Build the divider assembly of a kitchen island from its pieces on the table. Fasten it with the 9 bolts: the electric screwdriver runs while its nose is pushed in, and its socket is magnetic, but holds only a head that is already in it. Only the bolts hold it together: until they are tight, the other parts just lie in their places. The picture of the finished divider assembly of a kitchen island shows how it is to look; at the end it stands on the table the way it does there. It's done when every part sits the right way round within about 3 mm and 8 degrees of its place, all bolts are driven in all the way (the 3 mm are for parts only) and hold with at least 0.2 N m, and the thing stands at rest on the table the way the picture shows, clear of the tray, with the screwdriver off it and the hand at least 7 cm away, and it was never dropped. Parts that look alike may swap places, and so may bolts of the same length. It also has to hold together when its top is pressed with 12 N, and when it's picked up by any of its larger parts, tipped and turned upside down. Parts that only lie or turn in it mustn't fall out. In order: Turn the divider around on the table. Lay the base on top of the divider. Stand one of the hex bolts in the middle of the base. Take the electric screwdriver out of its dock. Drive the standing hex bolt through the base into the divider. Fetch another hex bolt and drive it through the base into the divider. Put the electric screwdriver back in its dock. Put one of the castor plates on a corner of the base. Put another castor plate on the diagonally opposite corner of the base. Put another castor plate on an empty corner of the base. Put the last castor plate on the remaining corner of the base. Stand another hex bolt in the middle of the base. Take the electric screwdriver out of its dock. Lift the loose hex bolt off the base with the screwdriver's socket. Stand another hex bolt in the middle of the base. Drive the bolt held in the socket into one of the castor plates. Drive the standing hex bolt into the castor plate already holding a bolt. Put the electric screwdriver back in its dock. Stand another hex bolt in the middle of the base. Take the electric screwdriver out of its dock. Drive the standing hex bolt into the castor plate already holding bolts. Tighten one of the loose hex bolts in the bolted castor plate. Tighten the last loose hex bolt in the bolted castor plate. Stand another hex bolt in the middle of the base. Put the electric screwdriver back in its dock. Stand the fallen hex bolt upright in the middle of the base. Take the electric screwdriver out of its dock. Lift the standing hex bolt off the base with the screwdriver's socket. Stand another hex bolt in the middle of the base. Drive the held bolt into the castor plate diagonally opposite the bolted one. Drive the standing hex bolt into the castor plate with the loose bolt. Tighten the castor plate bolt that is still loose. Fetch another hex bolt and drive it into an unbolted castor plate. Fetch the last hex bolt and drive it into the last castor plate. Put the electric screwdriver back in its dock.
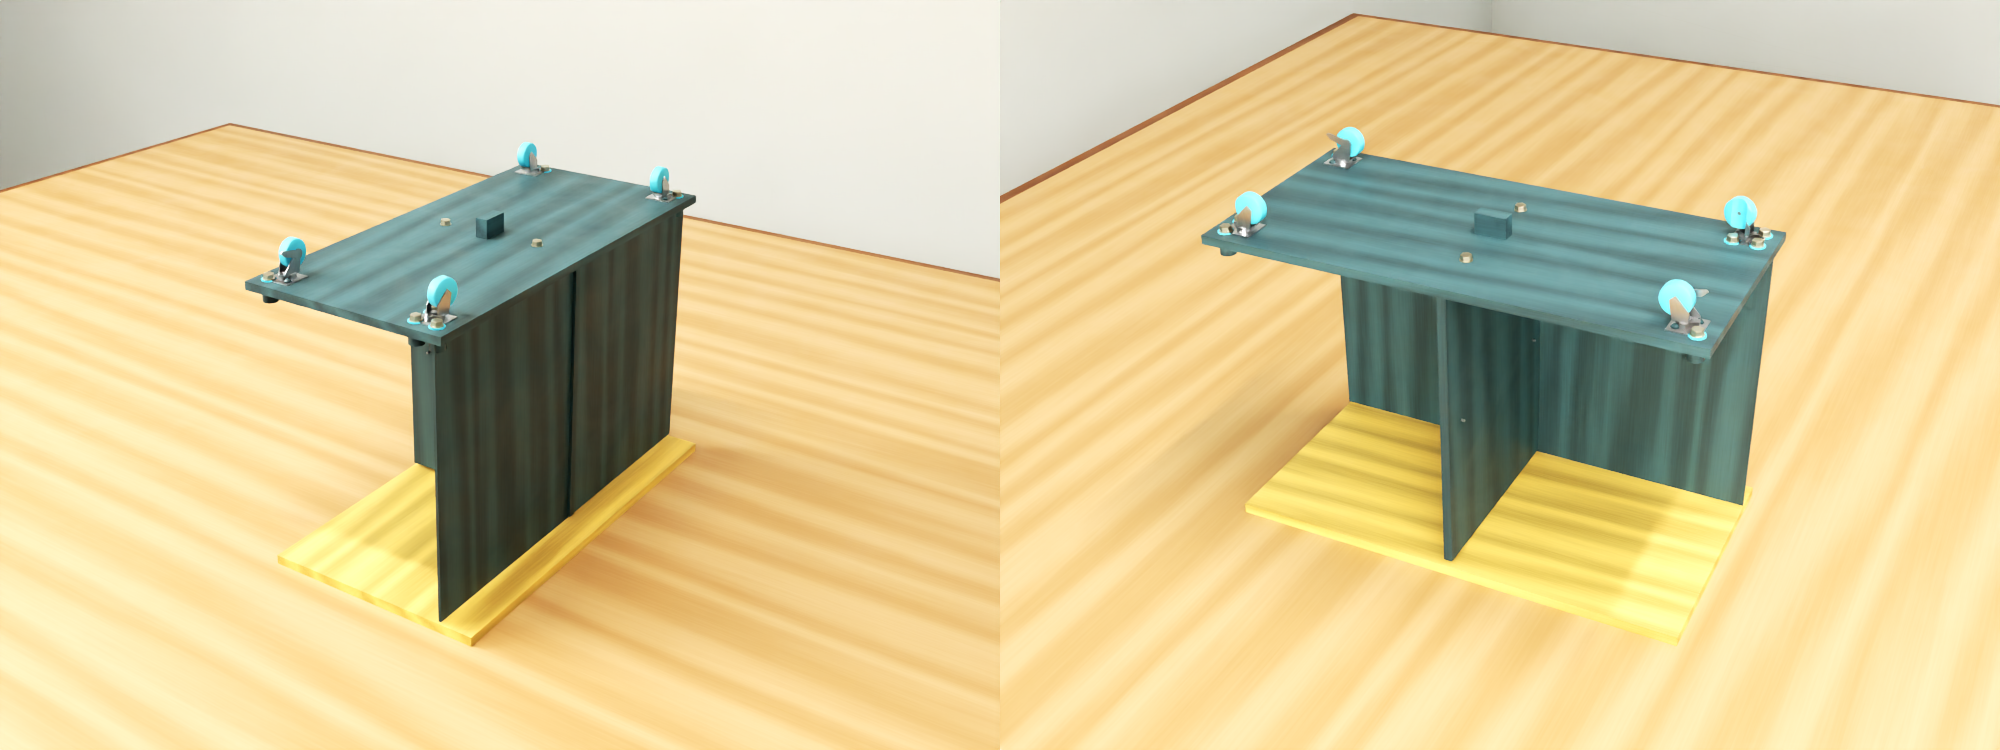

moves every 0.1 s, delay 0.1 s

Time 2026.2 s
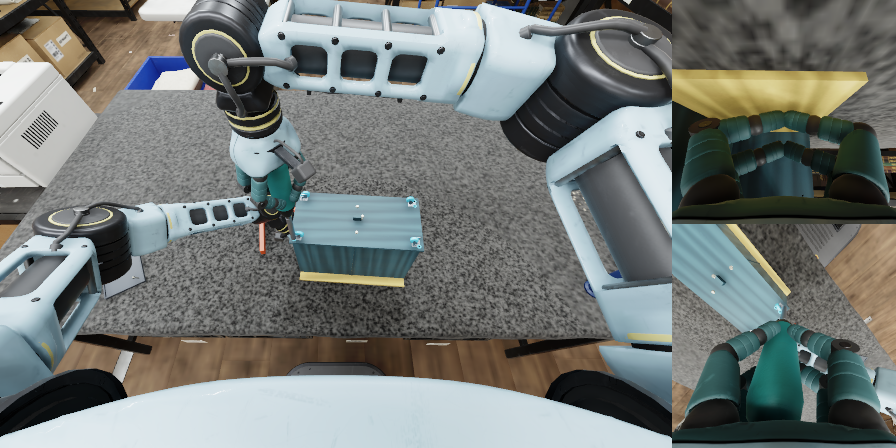C558 R476582317505600500429504429005t522489628i519511628m481504626r481492627e551533305 L496667337567574497506499600000t519506606i519495606m481494608r481506608e414581293 E500558

R501506499
L499505498
hold
hold
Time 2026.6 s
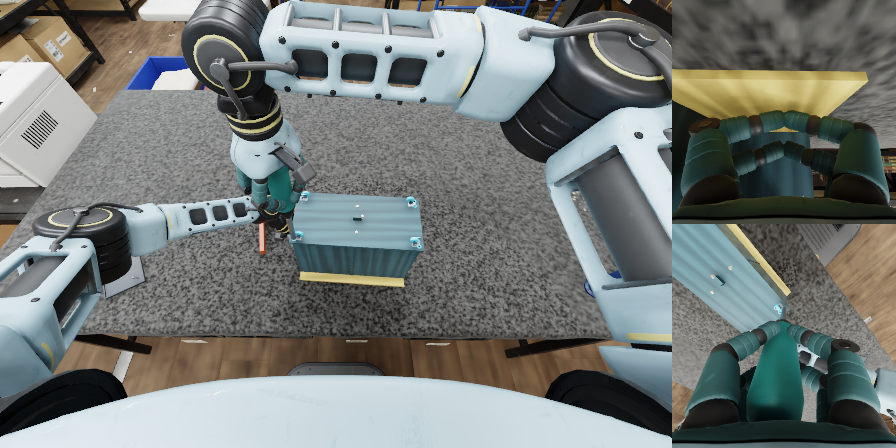C558 R476583317505600500429504429005t522489628i519511628m481504626r481492627e552534305 L496667337567574497506499600000t519506606i519495606m481494608r481506608e414581293 E500558

hold
hold
hold
hold
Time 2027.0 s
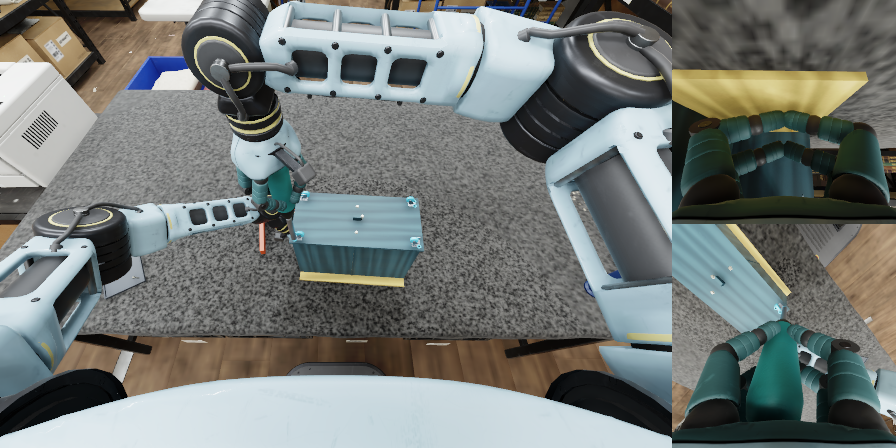C558 R476583317505600500429504429005t522489628i519511628m481504626r481492627e552534306 L496667337567574497506499600000t519506606i519495606m481494608r481506608e414581293 E500558

hold
hold
hold
R500501500
